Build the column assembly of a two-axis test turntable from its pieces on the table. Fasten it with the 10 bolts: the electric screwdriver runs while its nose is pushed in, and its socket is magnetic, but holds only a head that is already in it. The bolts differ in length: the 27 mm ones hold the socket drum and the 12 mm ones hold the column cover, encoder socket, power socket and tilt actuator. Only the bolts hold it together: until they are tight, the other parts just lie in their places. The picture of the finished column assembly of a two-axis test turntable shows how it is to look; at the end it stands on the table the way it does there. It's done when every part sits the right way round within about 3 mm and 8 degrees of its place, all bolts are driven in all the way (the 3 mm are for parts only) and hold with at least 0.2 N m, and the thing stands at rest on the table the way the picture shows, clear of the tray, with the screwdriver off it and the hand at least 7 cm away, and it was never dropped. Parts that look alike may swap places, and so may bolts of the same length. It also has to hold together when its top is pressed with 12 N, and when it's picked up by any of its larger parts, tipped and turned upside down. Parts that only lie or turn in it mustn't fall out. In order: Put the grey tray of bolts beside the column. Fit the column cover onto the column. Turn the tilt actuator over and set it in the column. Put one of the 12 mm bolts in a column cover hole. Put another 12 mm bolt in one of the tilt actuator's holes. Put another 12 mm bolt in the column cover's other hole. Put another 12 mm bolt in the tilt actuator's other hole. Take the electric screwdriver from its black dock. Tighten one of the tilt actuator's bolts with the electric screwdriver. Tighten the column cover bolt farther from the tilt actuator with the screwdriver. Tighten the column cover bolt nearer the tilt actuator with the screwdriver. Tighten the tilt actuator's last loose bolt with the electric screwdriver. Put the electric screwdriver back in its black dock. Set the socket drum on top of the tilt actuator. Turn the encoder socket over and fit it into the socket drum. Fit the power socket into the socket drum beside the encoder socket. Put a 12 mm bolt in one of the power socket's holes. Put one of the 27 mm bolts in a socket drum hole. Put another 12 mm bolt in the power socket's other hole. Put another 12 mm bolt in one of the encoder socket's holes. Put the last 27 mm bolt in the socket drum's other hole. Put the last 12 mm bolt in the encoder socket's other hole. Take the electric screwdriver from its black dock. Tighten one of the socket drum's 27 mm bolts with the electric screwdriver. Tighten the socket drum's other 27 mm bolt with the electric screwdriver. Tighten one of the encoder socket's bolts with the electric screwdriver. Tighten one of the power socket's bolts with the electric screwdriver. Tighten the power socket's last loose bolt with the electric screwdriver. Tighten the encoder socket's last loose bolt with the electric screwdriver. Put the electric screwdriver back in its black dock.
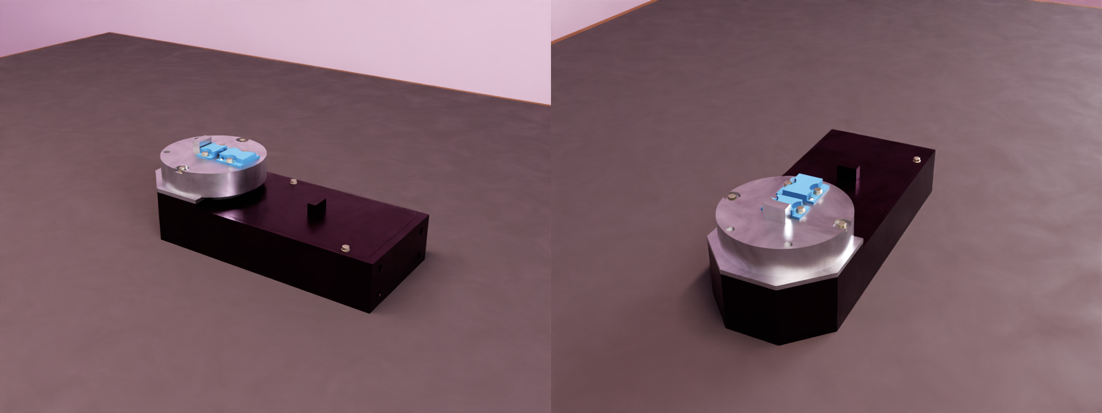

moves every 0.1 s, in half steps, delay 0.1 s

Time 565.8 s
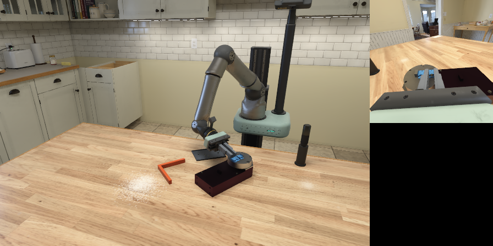C523 R549627475556525421419498442012e548537558

R490482516511508508500
R489480523520510512497
R489482526529512517500
R489486528538516521500
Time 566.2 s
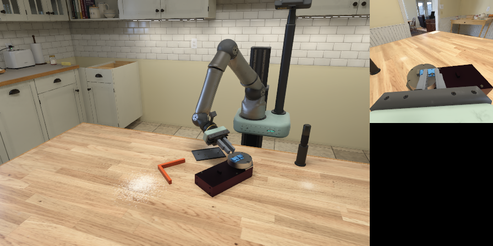C523 R547623479549538421415499447013e557526563

R490490530541518524500
R491492531540518522500
R490496530541518519500
R492500529540516518500
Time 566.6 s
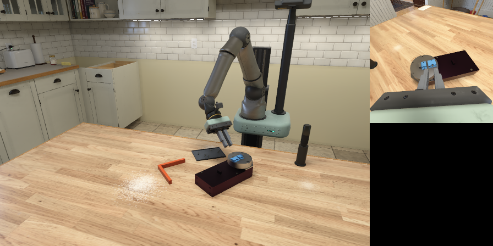C523 R545621486530567432409499458013e572515569

R492502529537516515500
R491502527533518512500
R492504529532518510500
R491508531531520509500
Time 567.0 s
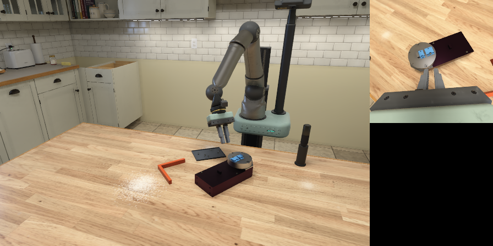C523 R543621492515586450404499470013e582511570

R491514536529526508500
R493520544527532504500
R493526548526536502500
R491536552527540500500
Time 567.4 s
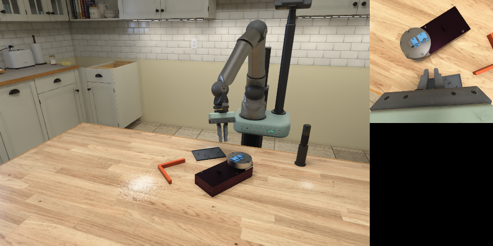C523 R541626502501596471400499495013e589511567

R493546553528542497500
R491554549529540496500
R493558544531536495500
R497556533529530494500
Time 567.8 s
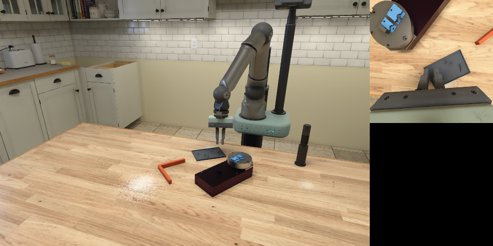C523 R539637513498600493403500525013e593517556

R498550523521522494500
R497538513515514495500
R499528507510508497500
R501516502
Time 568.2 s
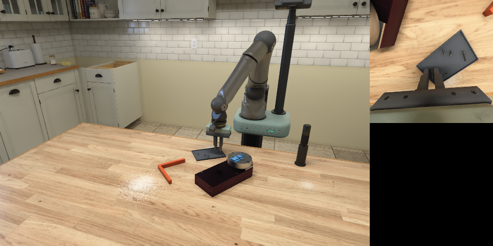C523 R539646516502600505407500536013e592524547

R500508500
hold
hold
hold
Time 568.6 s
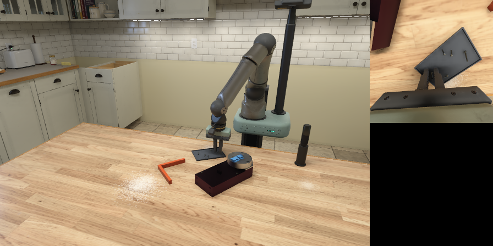C523 R539647516502600506407499537013e592525546

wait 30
R500502500
R500506500
R500508500
R500508500
R500506500
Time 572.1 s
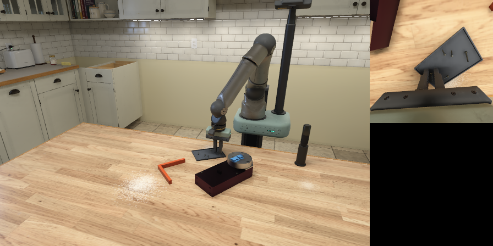C523 R539649516502600506407499537013e591525545

R500506500
hold
hold
R500502500500500500487
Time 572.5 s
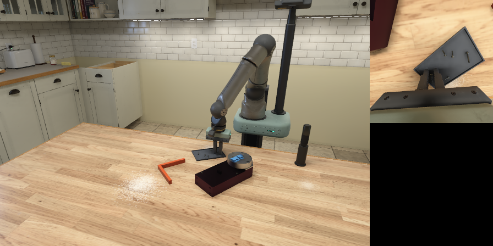C523 R539649516502600506407499537013e591526545

hold
hold
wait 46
R500498500
R502492499500498500500
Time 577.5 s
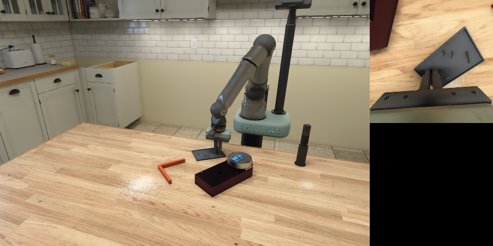C523 R539649516502600506407499537006e591525545

R503482496496494500500
R503472492488492504500
R505462484483484506500
R511452474477476507500
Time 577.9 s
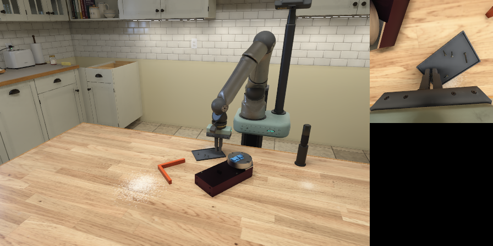C523 R540643514499600498404500530006e592520551

R514448466471468506500
R514450461471460504500
R514454457472458503500
R518456455473458500500
